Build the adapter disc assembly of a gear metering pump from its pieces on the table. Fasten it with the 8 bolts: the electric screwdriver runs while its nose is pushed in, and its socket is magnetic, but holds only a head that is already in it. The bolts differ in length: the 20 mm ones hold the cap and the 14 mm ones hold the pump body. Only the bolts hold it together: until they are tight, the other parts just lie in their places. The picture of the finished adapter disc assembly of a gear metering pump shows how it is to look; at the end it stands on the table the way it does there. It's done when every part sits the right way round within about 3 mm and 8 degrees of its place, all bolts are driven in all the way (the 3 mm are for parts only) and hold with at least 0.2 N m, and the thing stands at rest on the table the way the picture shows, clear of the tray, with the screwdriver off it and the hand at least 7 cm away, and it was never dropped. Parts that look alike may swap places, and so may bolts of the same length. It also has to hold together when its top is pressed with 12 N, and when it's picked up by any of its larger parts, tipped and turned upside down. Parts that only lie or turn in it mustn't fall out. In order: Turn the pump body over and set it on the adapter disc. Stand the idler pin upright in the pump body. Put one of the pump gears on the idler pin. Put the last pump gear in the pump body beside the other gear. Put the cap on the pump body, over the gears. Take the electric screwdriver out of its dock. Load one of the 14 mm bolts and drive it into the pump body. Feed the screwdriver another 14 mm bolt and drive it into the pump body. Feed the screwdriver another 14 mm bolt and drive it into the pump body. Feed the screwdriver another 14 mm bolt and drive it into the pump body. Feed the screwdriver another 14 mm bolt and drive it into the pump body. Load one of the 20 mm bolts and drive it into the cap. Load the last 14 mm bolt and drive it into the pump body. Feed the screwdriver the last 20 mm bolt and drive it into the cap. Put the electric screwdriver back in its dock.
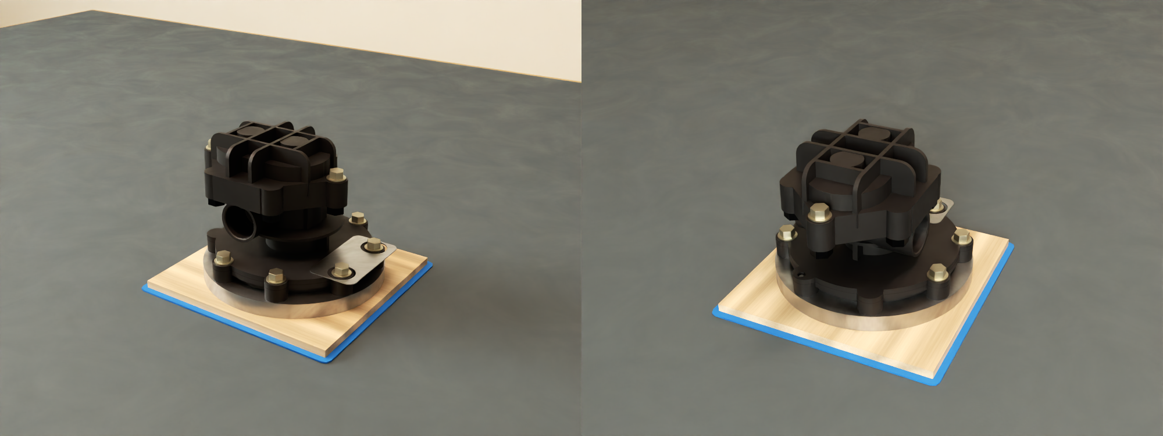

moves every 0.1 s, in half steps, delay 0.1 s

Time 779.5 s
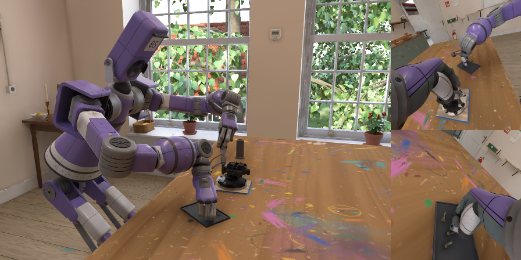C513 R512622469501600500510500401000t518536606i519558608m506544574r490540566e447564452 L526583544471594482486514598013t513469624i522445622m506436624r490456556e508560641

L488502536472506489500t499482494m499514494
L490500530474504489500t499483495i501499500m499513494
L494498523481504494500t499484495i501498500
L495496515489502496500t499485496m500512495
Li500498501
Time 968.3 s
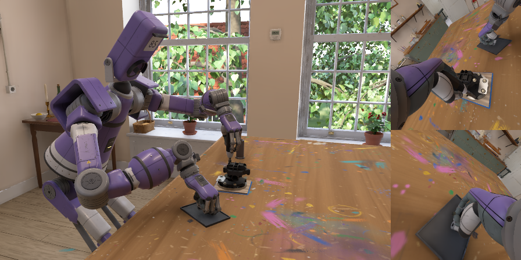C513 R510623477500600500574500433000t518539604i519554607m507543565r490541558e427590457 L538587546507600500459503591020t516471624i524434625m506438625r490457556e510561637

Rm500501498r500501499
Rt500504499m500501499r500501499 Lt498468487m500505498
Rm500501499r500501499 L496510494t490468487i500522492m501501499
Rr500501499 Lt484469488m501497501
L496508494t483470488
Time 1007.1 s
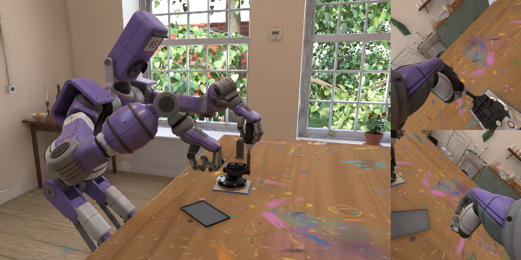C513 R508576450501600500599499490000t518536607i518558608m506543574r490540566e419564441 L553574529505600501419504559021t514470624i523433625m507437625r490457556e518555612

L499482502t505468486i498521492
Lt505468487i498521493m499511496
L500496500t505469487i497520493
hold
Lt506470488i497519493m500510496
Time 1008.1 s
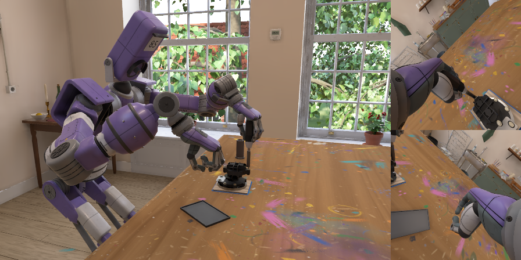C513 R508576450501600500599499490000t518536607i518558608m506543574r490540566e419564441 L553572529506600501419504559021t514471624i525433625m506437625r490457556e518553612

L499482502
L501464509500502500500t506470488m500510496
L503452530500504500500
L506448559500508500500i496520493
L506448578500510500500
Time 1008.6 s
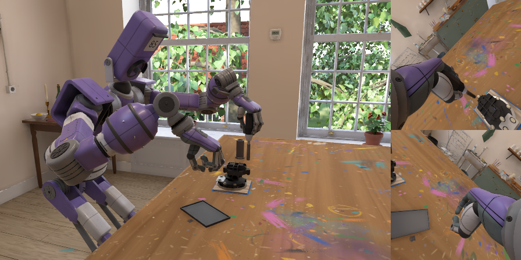C513 R508576450501600500599499490000t518536607i518558608m506543574r490540566e419564441 L553564534506600501421504561021t515471624i525433625m506437625r490457556e518551614

L507452587499510502500m499509497
L509466594499512502500e481486576
L512484599500514500500
L511494601500514500500t504470488i498520493
L509498600502514501500
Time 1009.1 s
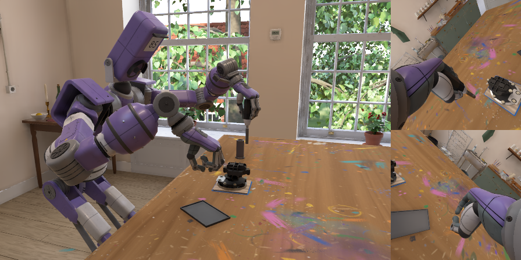C513 R508576450501600500599499490000t518536607i518558608m506543574r490540566e419564441 L556556559506600500428504570021t516471624i523433625m506438625r490457556e514548633

L511496596502514501500
L511496596499512502500t503471488
L512496599499512502500e459494560
L511498601500514500500
L511498601500514500500
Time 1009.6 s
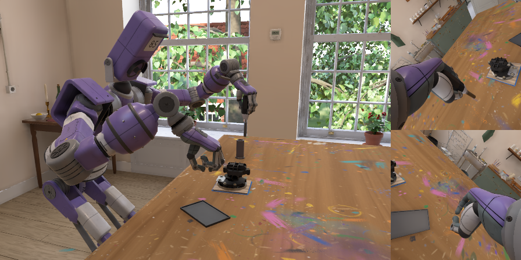C513 R508576450501600500599499490000t518536607i518558608m506543574r490540566e419564441 L559555586506600499438504578021t515471624i524433625m506438625r490457556e504548651

L513500601500514500500
L512506597502512501500t504471489
L509512594502512501500
L508520591500512500500
L506528584500512500500
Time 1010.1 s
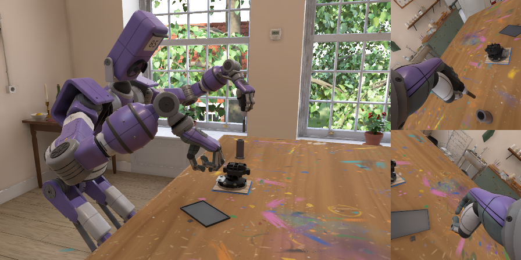C513 R508576450501600500599499490000t518536607i518558608m506543574r490540566e419564441 L563557613506600499448504585021t515471624i524433625m506438625r490457556e494547663

L505530563502508501500t504472489i497519493
L502526539502504501500m500508496
L501514517500502500500
L501504504t504470488i498520493
Lt505469487m500509496
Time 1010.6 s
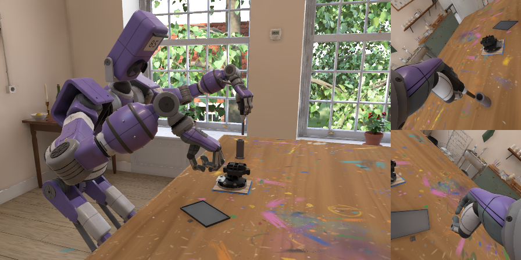C513 R508576450501600500599499490000t518536607i518558608m506543574r490540566e419564441 L564564625506600498453504588021t515471624i523433625m505438625r490457556e489547667

L500498500502500501500t505468487i498521493m500510496
hold
hold
Lt504469487
Lt504470487m500509496
Lt504470488i498520493
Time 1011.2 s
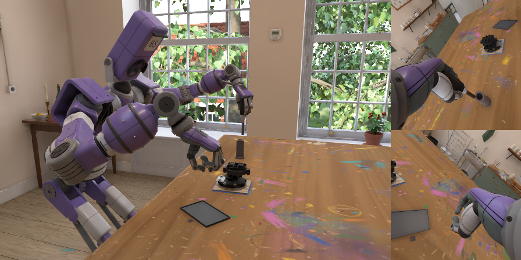C513 R508576450501600500599499490000t518536607i518558608m506543574r490540566e419564441 L564564625505600499453503588020t515470624i523433625m506438625r490457556e489547667

hold
hold
Lt504471488
hold
hold
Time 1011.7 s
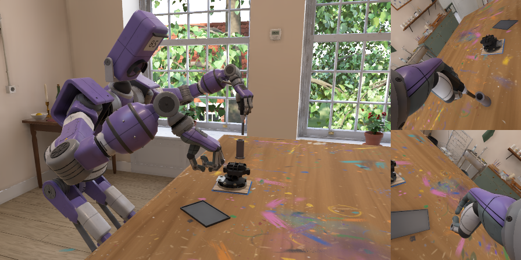C513 R508576450501600500599499490000t518536607i518558608m506543574r490540566e419564441 L564564625505600499453503588020t515470624i524433625m506437625r490457556e489547667

hold
hold
Lt505472489
hold
L498500499
L491512495
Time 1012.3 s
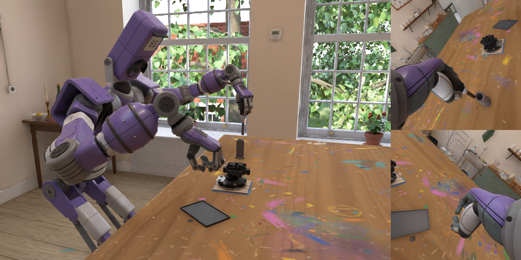C513 R508576450501600500599499490000t518536607i518558608m506543574r490540566e419564441 L564564625505600499453503588020t515471624i524433625m506437625r490457556e489547667

L482526492497500501500
L482536492
L489540496
L494542498
L498546499
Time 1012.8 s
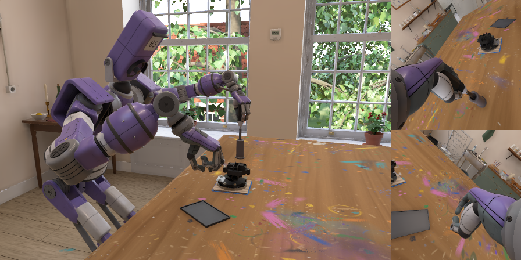C513 R508576450501600500599499490000t518536607i518558608m506543574r490540566e419564441 L560572623505600498453504588020t515471624i524433625m506437625r490457556e484546670

L498554499
L499558497
L501552498
L503542499
L502524501
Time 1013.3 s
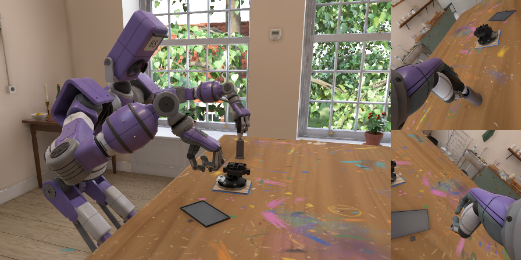C513 R508576450501600500599499490000t518536607i518558608m506543574r490540566e419564441 L560587623505600498453504588020t515471624i524433625m506437625r490457556e481547672

hold
hold
Lt505472489
hold
Lm500508497
L500502500
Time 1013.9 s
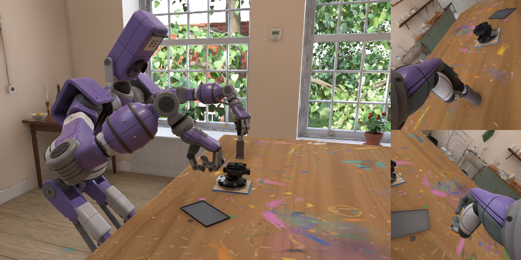C513 R508576450501600500599499490000t518536607i518558608m506543574r490540566e419564441 L560589623505600498453504588020t515471624i524433625m506438625r490457556e481548672

L500508500
L500510500
L500510500
L498508499
L498506499
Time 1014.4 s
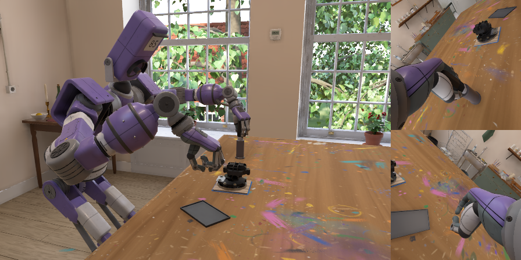C513 R508576450501600500599499490000t518536607i518558608m506543574r490540566e419564441 L561591623505600498453504588020t515471624i524433625m506437625r490457556e481548672

hold
L500498500
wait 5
L498500499t505476491i497518494m500507497
Lt502490497i499507498m500503499
Lt500501500i500499500m500499500
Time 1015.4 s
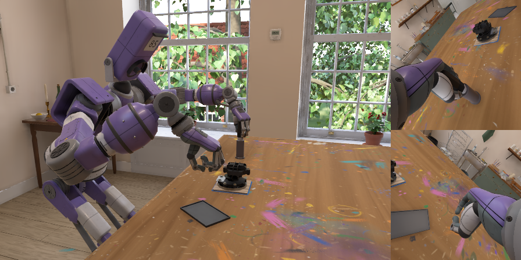C513 R508576450501600500599499490000t518536607i518558608m506543574r490540566e419564441 L560592623505600498453504588021t515471624i524433625m506437625r490457556e481548672

Lt500501500m500499500
Lt500501500i500498500m500498500
Lt500501500i500498500m500498500
Lt500504500i500496500m500495500
Lt501511500i500491500m500488500r500502504
Lt501514500i500486500m500484500r500503506
Lt500514500i500487500m501485500r500502507
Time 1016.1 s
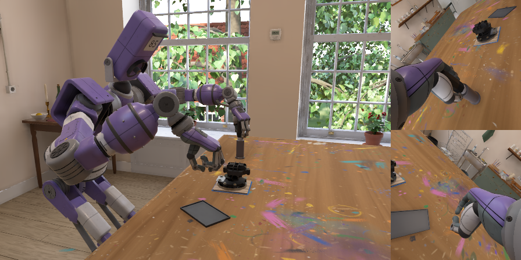C513 R508576450501600500599499490000t518536607i518558608m506543574r490540566e419564441 L560592623505600498453504588034t515477624i524427626m506430625r490457557e481548672

Li500493500r500501506
Li500499500r500500504
Lm500499500
Lr500500501
hold
L499488502r500500501
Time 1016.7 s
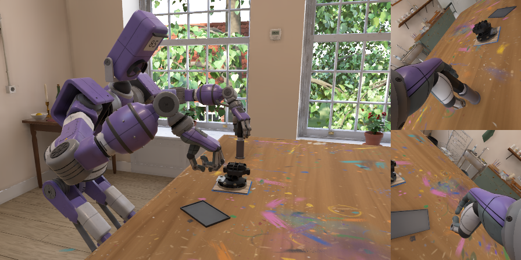C513 R508576450501600500599499490000t518536607i518558608m506543574r490540566e419564441 L560592623505600498453504588061t515491624i524416626m506415625r490460565e481548672

L499472502
L500452500
L501436498
L500422500
L501416503
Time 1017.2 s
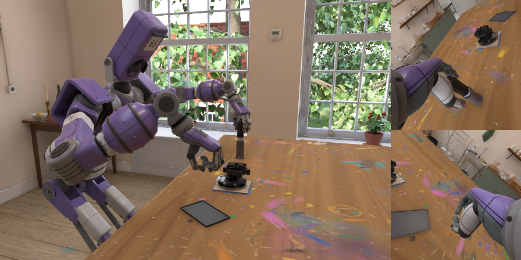C513 R508576450501600500599499490000t518536607i518558608m506543574r490540566e419564441 L560582623505600498453504588061t515491624i524416626m506415625r490460566e481547672

L509428505
L516440508
L520460509
L520474511
L513488506
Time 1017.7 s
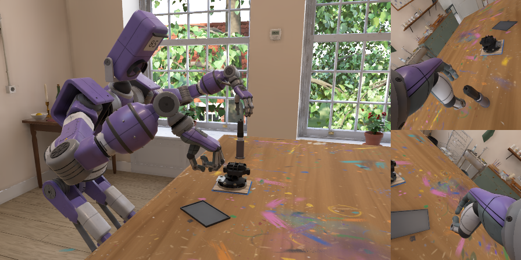C513 R508576450501600500599499490000t518536607i518558608m506543574r490540566e419564441 L563564625505600498453504588061t515491624i524416626m506415625r490460566e489548667

L506496502
hold
L500500500
hold
hold
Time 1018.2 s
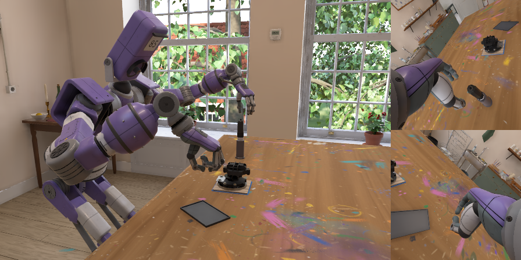C513 R508576450501600500599499490000t518536607i518558608m506543574r490540566e419564441 L565563625505600498453504588061t515491624i524416626m506415625r490460566e491548665

hold
hold
hold
hold
hold
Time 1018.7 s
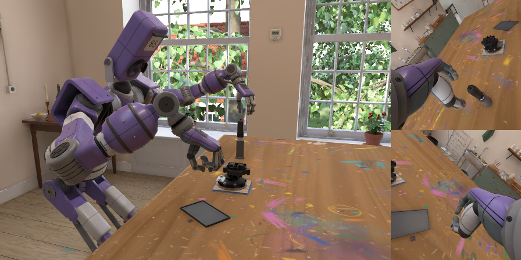C513 R508576450501600500599499490000t518536607i518558608m506543574r490540566e419564441 L565563625505600498453504588061t515491624i524416626m506415625r490460566e491548665

done
